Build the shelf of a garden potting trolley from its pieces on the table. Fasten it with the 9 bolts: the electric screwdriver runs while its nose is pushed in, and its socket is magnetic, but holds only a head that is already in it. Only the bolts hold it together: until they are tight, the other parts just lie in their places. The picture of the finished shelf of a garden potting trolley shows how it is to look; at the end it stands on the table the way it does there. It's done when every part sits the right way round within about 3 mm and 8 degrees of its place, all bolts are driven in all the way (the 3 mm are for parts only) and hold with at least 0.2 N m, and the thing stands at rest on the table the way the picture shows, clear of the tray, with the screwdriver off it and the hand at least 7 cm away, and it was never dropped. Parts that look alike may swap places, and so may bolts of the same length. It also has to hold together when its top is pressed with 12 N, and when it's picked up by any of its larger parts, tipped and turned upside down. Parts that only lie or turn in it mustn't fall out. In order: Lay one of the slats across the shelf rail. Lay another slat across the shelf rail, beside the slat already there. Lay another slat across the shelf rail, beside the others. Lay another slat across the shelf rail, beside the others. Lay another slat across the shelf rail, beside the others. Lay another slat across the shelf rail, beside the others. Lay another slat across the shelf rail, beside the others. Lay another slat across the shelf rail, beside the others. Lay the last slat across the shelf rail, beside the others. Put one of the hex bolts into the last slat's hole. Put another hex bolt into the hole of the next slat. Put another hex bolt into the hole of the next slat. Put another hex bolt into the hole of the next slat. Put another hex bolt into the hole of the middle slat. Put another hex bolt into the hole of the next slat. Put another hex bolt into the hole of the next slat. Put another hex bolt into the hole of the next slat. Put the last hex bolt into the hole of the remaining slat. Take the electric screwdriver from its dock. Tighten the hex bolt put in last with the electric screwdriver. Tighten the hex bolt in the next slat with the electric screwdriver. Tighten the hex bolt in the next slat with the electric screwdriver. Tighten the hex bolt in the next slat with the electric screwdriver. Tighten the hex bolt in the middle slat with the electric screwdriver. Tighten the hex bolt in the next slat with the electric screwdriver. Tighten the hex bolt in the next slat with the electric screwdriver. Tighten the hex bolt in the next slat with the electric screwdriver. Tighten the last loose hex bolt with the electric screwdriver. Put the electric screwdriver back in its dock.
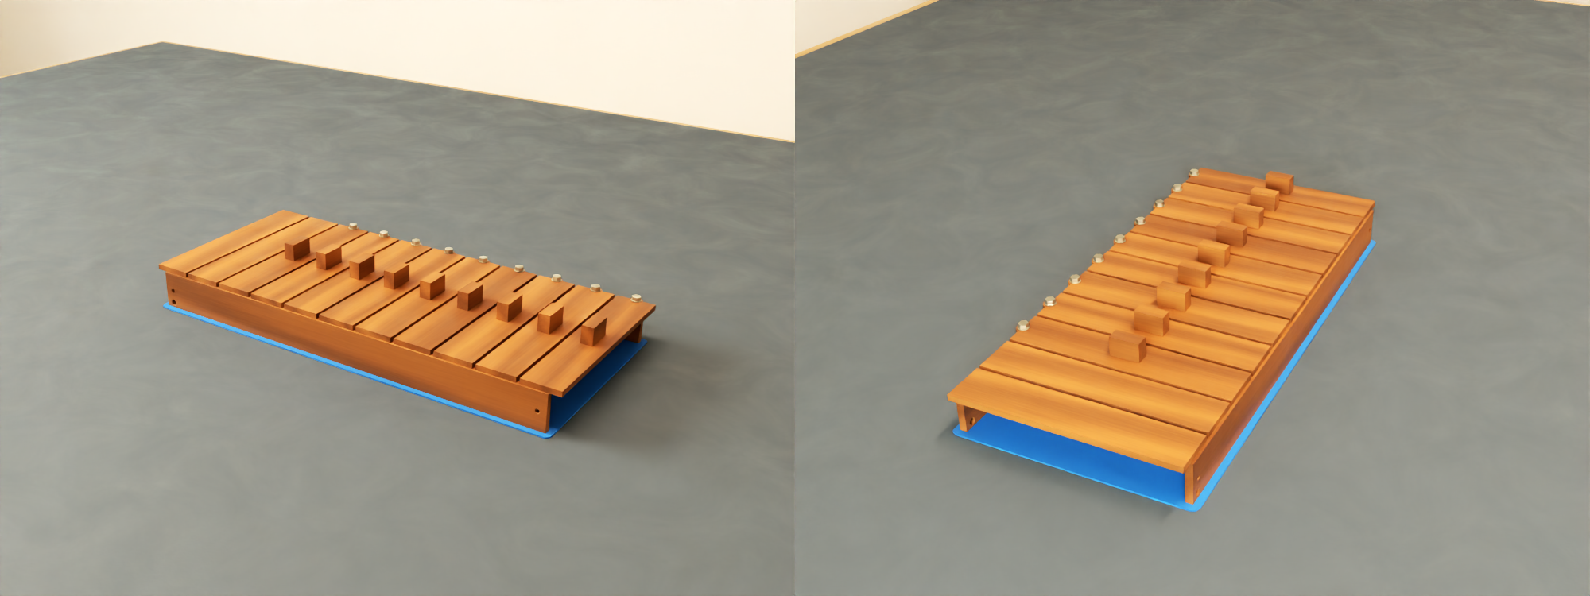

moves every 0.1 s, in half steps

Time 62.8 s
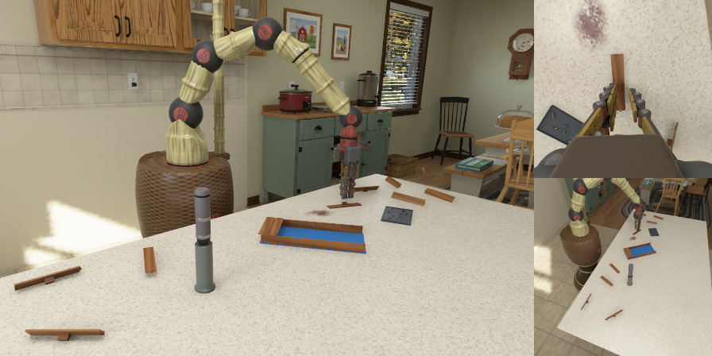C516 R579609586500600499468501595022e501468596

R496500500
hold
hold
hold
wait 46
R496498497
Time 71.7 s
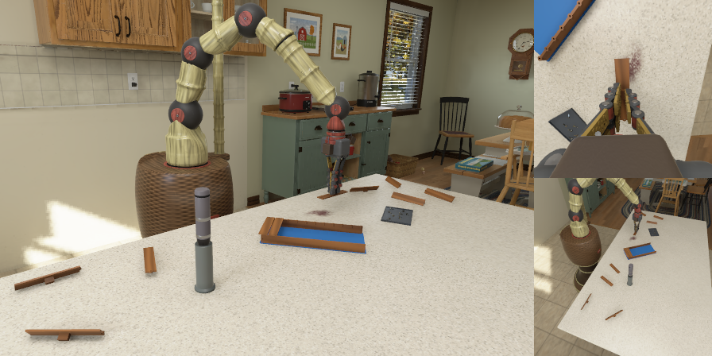C516 R562599564501600500434501576007e487459587

R424494409499464503500
R424494409498464501500
R422496410498466501500
R421498409498468501500
R423500408498468501500
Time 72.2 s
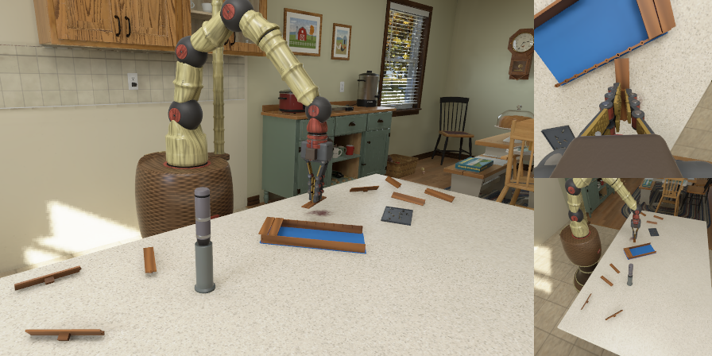C516 R543598541501600500415501552007e477455577

R421502409498466501500
R423502412499468503500
R428500418498470501500
R438502427498474501500
R447506440498478501500
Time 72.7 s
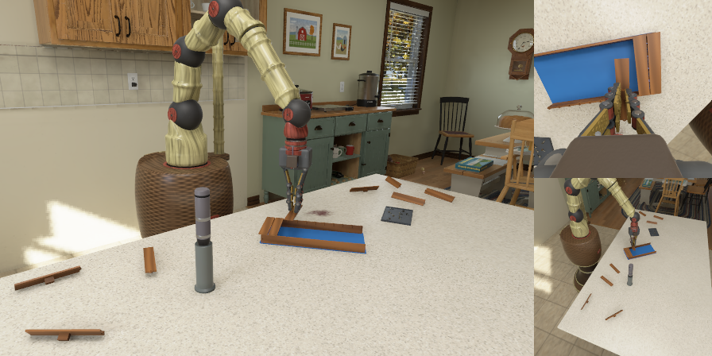C516 R525599519501600500404501528007e469455568

R462508455498482501500
R479510475498488501500
R491510491
R496506500498498501500
R497502499
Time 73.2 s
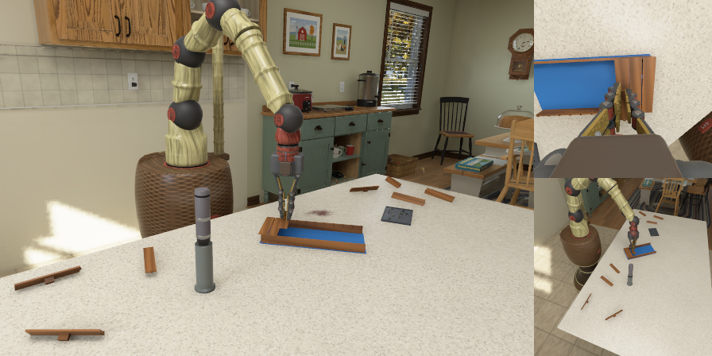C516 R520602513501600500402501519007e468457564

R497500499498500501500
R497502499
R497500499
hold
hold
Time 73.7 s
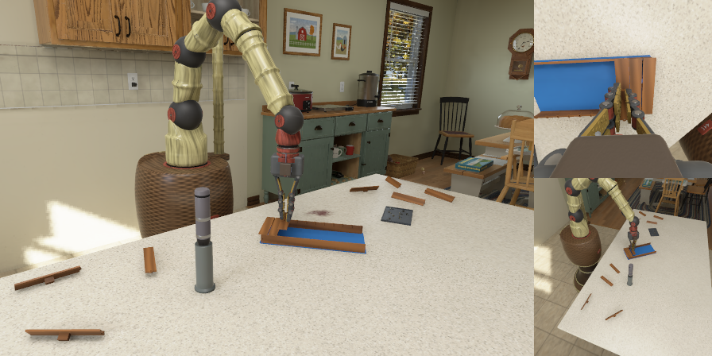C516 R520603512500600499402500519007e469457564

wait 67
R497498499
R497502499
R497506499
R498506501
R498506501
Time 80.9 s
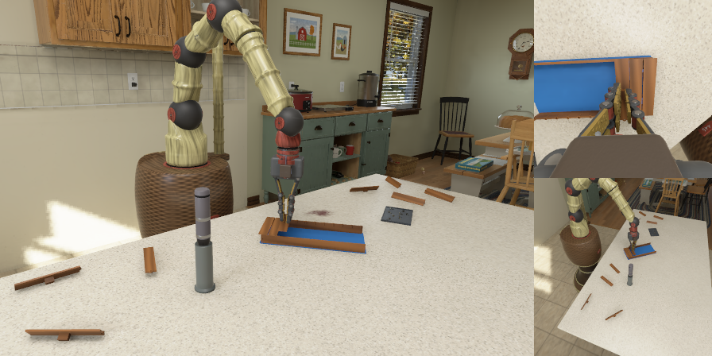C516 R520604512500600499402500519007e469458563

R497506499
R497506499
R499506498
R499506498
R497508499
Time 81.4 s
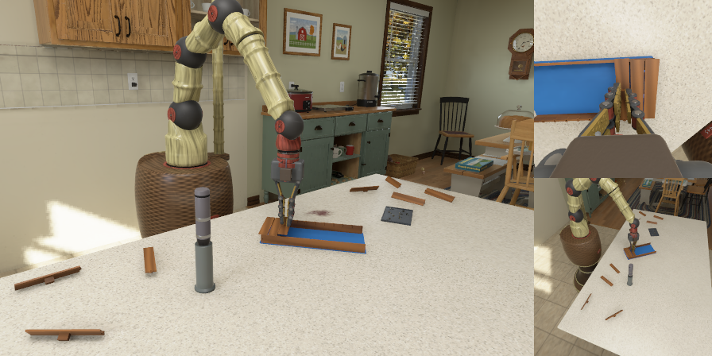C516 R520607512500600499402500519007e470459562

R497506499
R498506501
R498504501
R496506502
R498496501
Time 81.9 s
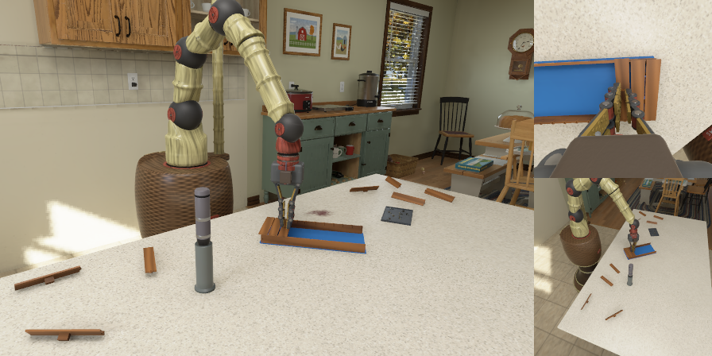C516 R520608512500600499402500519007e471460561

hold
R497496499
hold
hold
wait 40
R499498503
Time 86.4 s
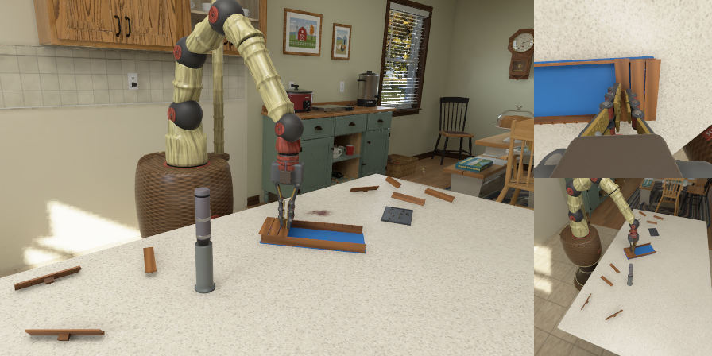C516 R520608512500600499402500519007e471460561

R499498507
hold
hold
R498496501502502499500
hold
